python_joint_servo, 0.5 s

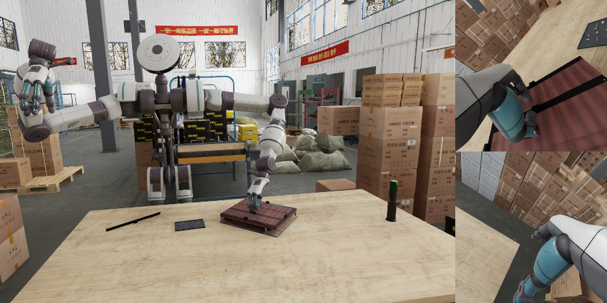R joints 68 57 -22 112 64 -105 32, 619 -385 605, 0 0 -100, 100 0 0, 119, tips 21 -13 152, 30 130 154, 6 130 155. L joints 30 87 -68 112 46 -7 16, 444 450 62, 13 0 -99, -81 57 -11, 12, tips 24 -34 134, 26 -78 135, 9 -54 92. Torso joints 567. Base. Camera 1755 147 630, -97 13 -19, 14 99 -3
right.servo_j([1.186, 0.994, -0.386, 1.956, 1.109, -1.839, 0.550])
right.gripper.move(0.119)
right.move_thumb(0.021, -0.013, 0.152)
right.move_index(0.030, 0.130, 0.154)
right.move_middle(0.006, 0.130, 0.155)
left.servo_j([0.518, 1.513, -1.193, 1.949, 0.804, -0.118, 0.277])
left.gripper.move(0.012)
left.move_thumb(0.024, -0.034, 0.134)
left.move_index(0.026, -0.078, 0.135)
left.move_middle(0.009, -0.054, 0.092)
torso.move(0.567)
base.move(0.000, 0.000, 0.000)

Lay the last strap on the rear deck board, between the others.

right.servo_j([1.185, 0.994, -0.386, 1.956, 1.109, -1.839, 0.550])
left.servo_j([0.537, 1.532, -1.197, 1.972, 0.857, -0.129, 0.237])
left.gripper.move(0.008)
left.move_thumb(0.024, -0.037, 0.134)
